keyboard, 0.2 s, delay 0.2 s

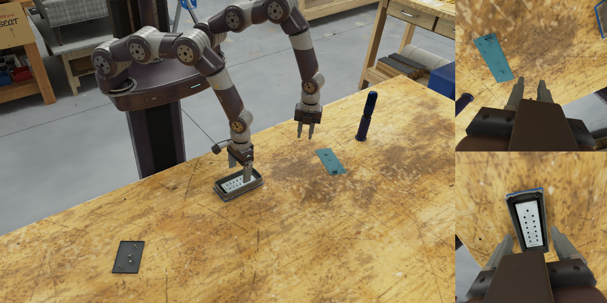R 39 934 989, 0 100 0, 54 0 -84, 80. L 290 887 1144, 0 100 0, -97 0 23, 30. Base. Camera 1767, 0 65 76, 100 0 0

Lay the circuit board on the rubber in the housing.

L> d37 f23 s3 q8 z44
